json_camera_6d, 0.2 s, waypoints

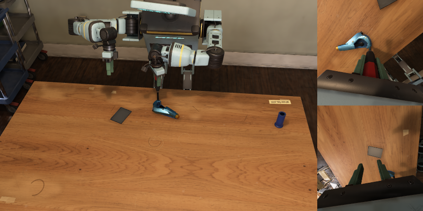R -267 -188 1838, -1 91 40, 15 -40 91, 40. L -7 -134 1916, 3 73 68, -40 -62 68, 28. Base. Camera 2157, -3 -72 -69
{"right": {"position": [-0.267, -0.188, 1.838], "rotation": [-0.989, -0.070, 0.131, 0.148, -0.398, 0.905], "gripper": 0.040}, "left": {"position": [-0.007, -0.134, 1.916], "rotation": [-0.916, 0.290, -0.278, -0.401, -0.616, 0.678], "gripper": 0.028}, "base": [0.000, 0.000, 0.000]}

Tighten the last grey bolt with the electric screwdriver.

{"right": {"position": [-0.267, -0.187, 1.837], "rotation": [-0.989, -0.071, 0.131, 0.149, -0.398, 0.905], "gripper": 0.040}, "left": {"position": [-0.007, -0.131, 1.919], "rotation": [-0.919, 0.295, -0.263, -0.394, -0.626, 0.673], "gripper": 0.000}, "base": [0.000, 0.000, 0.000]}
